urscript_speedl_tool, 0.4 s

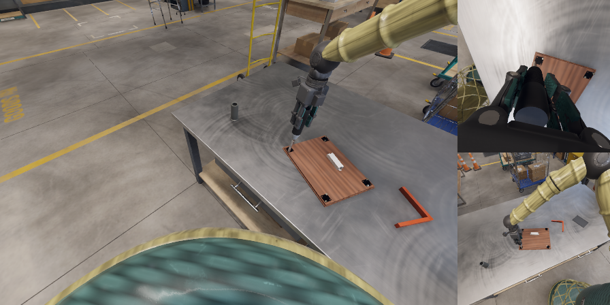R 278 471 551, -3 100 -6, 95 5 32, 34. Camera 663, 0 77 64, 100 0 0

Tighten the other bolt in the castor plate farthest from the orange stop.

speedl(in_tool([-0.002, 0.001, 0.005, 0.00, 0.00, 0.00]), a=5)
rq_move(255)
